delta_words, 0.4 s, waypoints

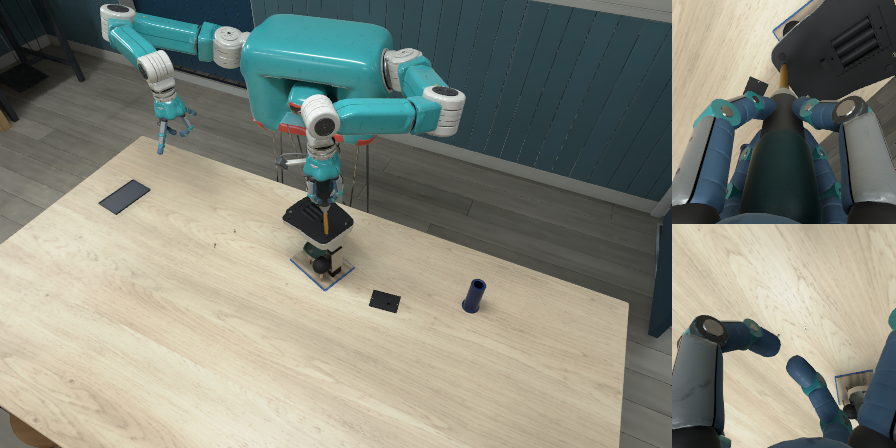R -470 779 1069, 0 100 0, 96 0 -29, 12, tips 0 -13 111, 96 0 108, 0 12 111, -95 0 110. L -38 723 753, 0 100 0, -80 0 60, 22, tips 0 17 123, 16 0 123, 0 -19 122, -18 0 122. Base. Camera 1079, -1 74 67, 100 1 0

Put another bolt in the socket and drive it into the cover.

R right 0 close 1i500500500m500500500r498500498 L right 1 down 3 close 15t501477486i468496477m503533476r528496482 B500500500
